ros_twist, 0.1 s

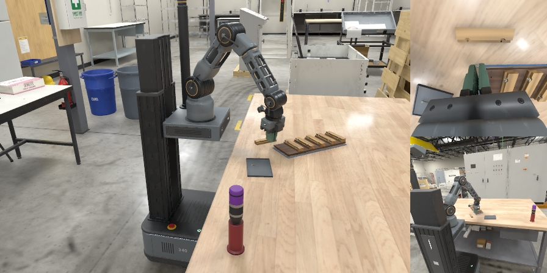R 423 -154 51, -6 19 -98, 67 74 10, 6. Base. Camera 471 -1516 616, -23 89 -38, 97 24 -3

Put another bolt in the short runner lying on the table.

twist: {linear: {x: 0.032, y: 0.138, z: -0.005}, angular: {x: 0.25, y: 0.55, z: -0.43}}
gripper: {position: 0.000}
cmd_vel: {linear: {x: 0.000, y: 0.000}, angular: {z: 0.00}}
